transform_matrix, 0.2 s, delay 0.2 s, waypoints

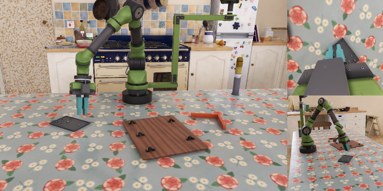R 338 -251 67, 33 -4 -94, 43 -88 19, 13. Camera 1259 -83 433, -95 9 -31, 9 100 1
matrix: 0.840 0.428 0.334 0.338 0.465 -0.884 -0.036 -0.251 0.280 0.185 -0.942 0.067; gripper: 0.013

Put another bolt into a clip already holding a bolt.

matrix: 0.722 0.616 0.316 0.326 0.566 -0.788 0.243 -0.270 0.399 0.004 -0.917 0.052
